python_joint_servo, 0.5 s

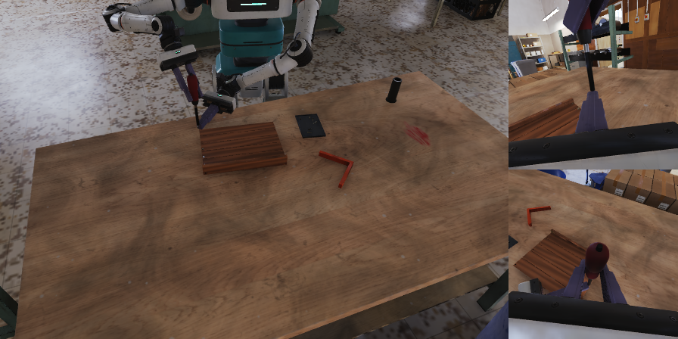R joints 54 71 -49 124 -111 59 -159, 521 -233 999, 61 35 -71, 50 -87 0, 29. L joints 64 -11 -121 78 -26 -70 -62, 506 -227 863, 85 -51 -11, -51 -86 0, 0. Torso joints 355. Base. Camera 1592 -123 1693, -71 6 -70, 9 100 0
right.servo_j([0.949, 1.243, -0.858, 2.161, -1.929, 1.028, -2.777])
right.gripper.move(0.029)
left.servo_j([1.123, -0.192, -2.106, 1.355, -0.447, -1.217, -1.087])
left.gripper.move(0.000)
torso.move(0.355)
base.move(0.000, 0.000, 0.000)

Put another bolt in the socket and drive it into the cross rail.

right.servo_j([0.942, 1.242, -0.862, 2.162, -1.938, 1.022, -2.773])
right.gripper.move(0.001)
left.servo_j([1.167, -0.121, -2.075, 1.502, -0.339, -1.235, -1.169])
